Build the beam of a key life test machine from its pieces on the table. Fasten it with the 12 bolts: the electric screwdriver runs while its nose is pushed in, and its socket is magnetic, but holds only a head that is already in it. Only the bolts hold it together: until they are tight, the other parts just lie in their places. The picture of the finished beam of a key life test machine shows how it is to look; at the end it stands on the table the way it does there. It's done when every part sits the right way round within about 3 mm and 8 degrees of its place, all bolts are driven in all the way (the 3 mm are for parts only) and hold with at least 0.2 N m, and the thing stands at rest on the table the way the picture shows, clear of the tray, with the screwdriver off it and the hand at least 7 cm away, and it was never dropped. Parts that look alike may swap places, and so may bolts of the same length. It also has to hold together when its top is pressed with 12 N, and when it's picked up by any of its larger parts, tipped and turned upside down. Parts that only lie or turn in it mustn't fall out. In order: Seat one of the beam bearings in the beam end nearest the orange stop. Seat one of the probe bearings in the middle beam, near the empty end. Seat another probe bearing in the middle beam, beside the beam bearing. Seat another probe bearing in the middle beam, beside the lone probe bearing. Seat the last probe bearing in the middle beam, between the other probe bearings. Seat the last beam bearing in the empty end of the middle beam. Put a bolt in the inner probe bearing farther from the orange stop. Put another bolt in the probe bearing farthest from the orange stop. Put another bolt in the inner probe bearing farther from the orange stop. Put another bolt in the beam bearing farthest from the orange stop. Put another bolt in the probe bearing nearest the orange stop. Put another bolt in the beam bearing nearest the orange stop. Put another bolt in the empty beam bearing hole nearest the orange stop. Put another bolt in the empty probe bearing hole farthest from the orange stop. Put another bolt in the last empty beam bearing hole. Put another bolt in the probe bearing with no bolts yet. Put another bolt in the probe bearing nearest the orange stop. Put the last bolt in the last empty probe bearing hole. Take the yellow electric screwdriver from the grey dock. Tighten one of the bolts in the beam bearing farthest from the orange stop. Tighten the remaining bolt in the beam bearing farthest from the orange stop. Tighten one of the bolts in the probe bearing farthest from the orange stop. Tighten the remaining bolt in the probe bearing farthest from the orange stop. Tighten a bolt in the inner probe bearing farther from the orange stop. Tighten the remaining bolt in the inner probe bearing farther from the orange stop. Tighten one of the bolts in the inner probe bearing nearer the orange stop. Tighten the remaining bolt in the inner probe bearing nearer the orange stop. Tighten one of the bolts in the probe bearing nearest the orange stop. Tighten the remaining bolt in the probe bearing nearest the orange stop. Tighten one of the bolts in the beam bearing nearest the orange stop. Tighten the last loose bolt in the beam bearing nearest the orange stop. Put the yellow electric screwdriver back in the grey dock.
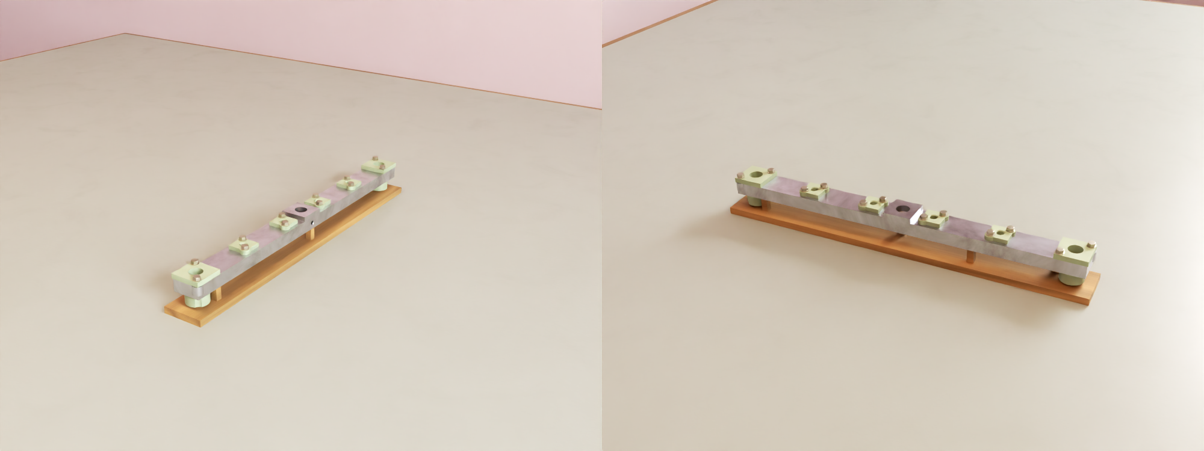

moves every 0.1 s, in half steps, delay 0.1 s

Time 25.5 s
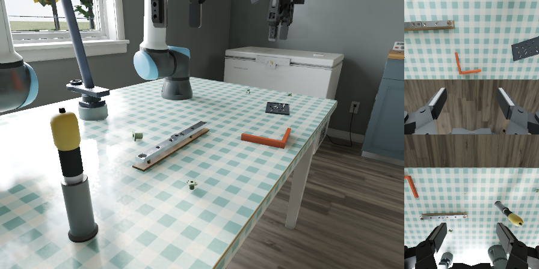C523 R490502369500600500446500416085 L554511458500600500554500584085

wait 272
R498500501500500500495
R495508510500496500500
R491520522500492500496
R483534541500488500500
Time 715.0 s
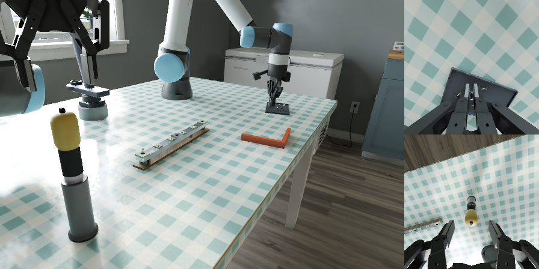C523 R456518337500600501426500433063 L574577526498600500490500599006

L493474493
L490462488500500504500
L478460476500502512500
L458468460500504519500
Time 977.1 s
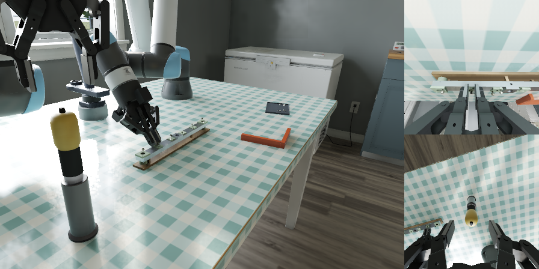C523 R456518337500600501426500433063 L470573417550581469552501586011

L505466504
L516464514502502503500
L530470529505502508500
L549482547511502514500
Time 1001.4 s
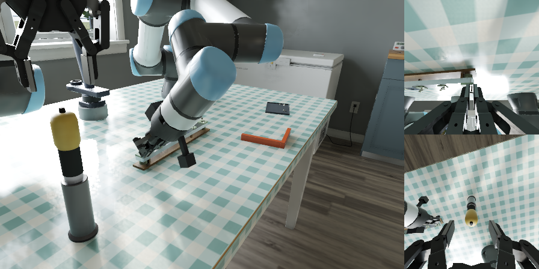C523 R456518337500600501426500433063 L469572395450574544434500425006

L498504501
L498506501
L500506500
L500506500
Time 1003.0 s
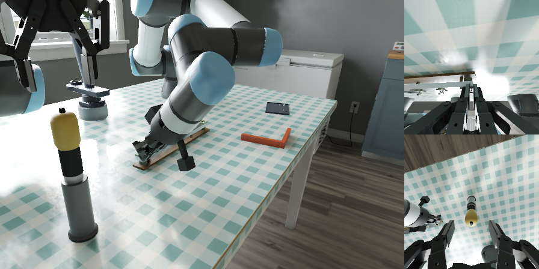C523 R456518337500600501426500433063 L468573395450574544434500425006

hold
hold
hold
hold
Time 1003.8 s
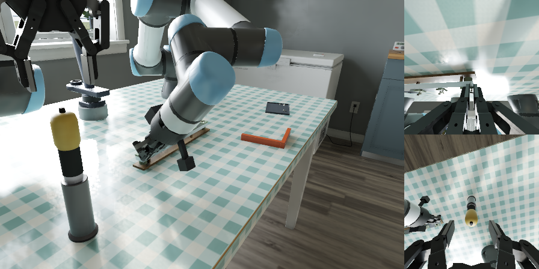C523 R456518337500600501426500433063 L468573395450574544434500425006

hold
hold
hold
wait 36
L503500501
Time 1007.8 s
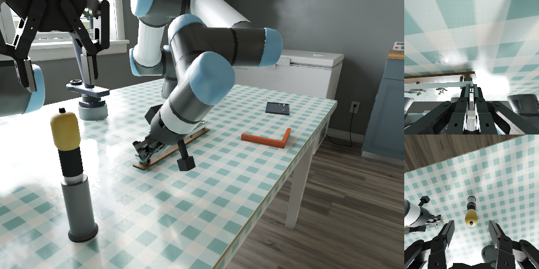C523 R456518337500600501426500433063 L468573395450574544434500425006

L504502502
hold
hold
L500502500
hold
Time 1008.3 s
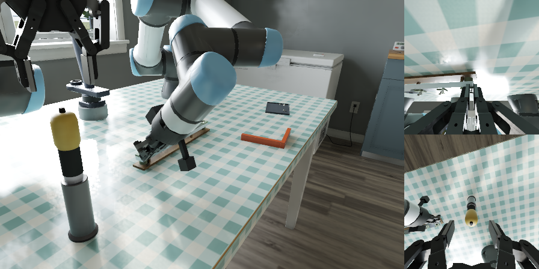C523 R456518337500600501426500433063 L469573395449574544434500424006

L500504500
hold
L503502501
hold
L504500502
hold
L500500500500500500514
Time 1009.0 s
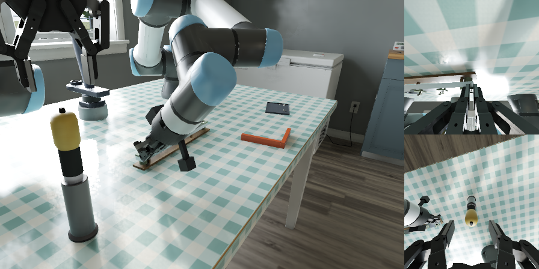C523 R456518337500600501426500433063 L469574395449574544434500424006

L500500500500502500505
hold
L499498498500500500500
L497496499
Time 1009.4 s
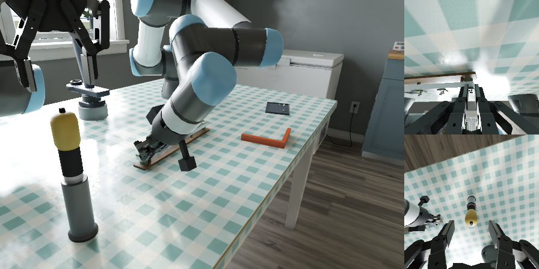C523 R456518337500600501426500433063 L469574395450574544434500425011

L498484501
L499470503
L507464507502496499500
L517466520505488497500
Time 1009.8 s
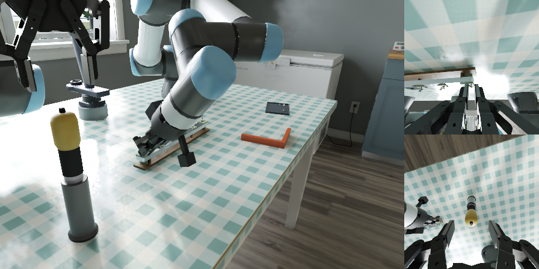C523 R456518337500600501426500433063 L469570395450574544434500425011

L535474537507476493500
L553486554510464489500
L566494567511456488500
L568494571513452487500
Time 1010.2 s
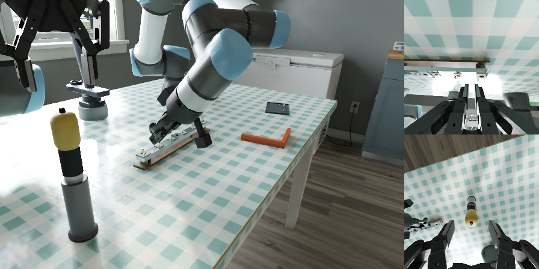C523 R456518337500600501426500433063 L476565403446575539449508415011

L569498572515452486500
L566502572515452486500
L564504571514452484500
L564502571514452484500
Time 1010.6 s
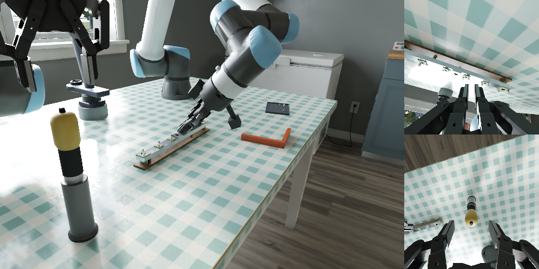C523 R456518337500600501426500433063 L491565419441576526484521403011

L567502573514452484500
L570502574515452486500
L574502576515452486500
L577502577514452484500
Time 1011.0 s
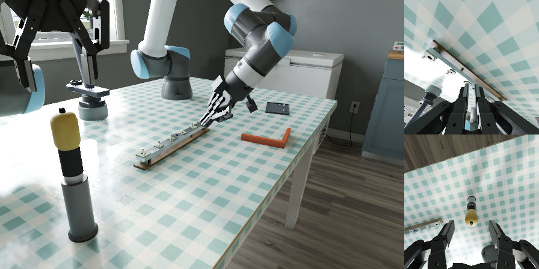C523 R456518337500600501426500433063 L508565438443581511528532410011

L575500578514452484500
L573498579515452486500
L571498579515452486500
L568500578517452485500
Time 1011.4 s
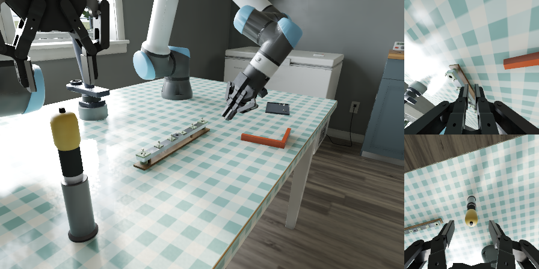C523 R456518337500600501426500433063 L523566453448586500559536427011

L571502579517452485500
L572502577517452485500
L570504574514452484500
L566508572514454484500
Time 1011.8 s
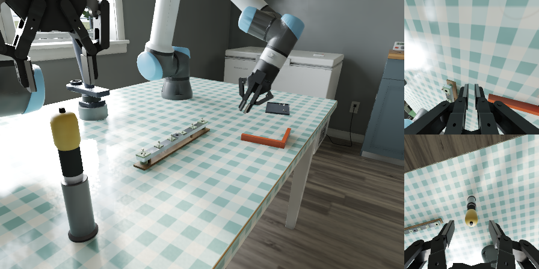C523 R456518337500600501426500433063 L538566470459591493584535459011

L565506573517454485500
L566500574517452485500
L567498576517452485500
L566496574517452485500
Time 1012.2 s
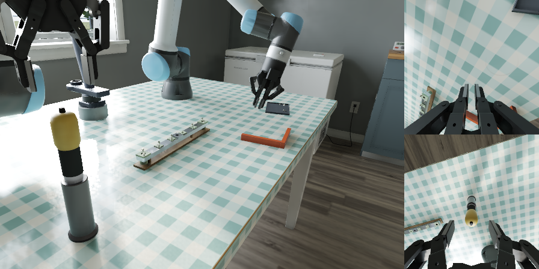C523 R456518337500600501426500433063 L553567487472595490596528497011

L568500575517452485500
L576502575515452486500
L578502576515452486500
L574502576517452485500
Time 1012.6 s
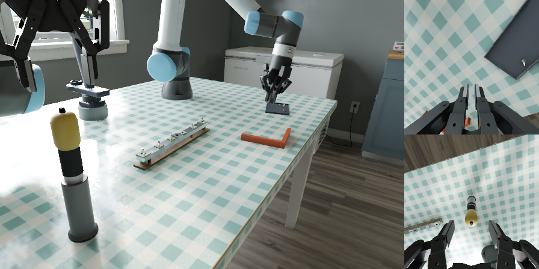C523 R456518337500600501426500433063 L568567504485599492592516536011

L564506568515456486500
L556510555513464487500
L540520537511476491500
L521534518507488496500
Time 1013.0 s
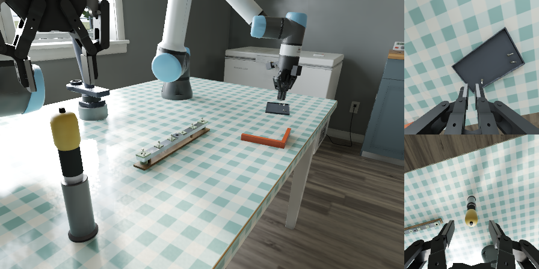C523 R456518337500600501426500433063 L582568519496600499576503565011

L508538505503496498500
L502532499
L501520497
L501510497
